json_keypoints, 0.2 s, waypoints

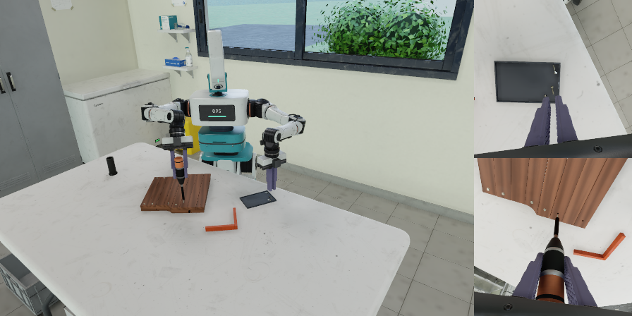R 692 -61 185, 52 13 -84, -25 97 -1, 36. L 569 323 67, -1 -1 -100, -64 77 0, 10. Base. Camera 1914 384 875, -89 -14 -44, -14 99 -4
{"right": {"points": [629.4, -77.0, 286.4, 699.5, -88.5, 185.6, 685.2, -34.1, 185.2]}, "left": {"points": [569.7, 323.5, 187.3, 559.0, 334.5, 67.3, 578.3, 311.2, 67.3]}, "base": [0.0, 0.0, 0.000]}

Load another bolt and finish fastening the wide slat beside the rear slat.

{"right": {"points": [629.0, -77.1, 287.6, 694.4, -71.0, 186.7, 689.3, -51.7, 186.6]}, "left": {"points": [565.0, 320.6, 179.3, 554.3, 332.8, 59.2, 575.7, 307.4, 59.3]}}
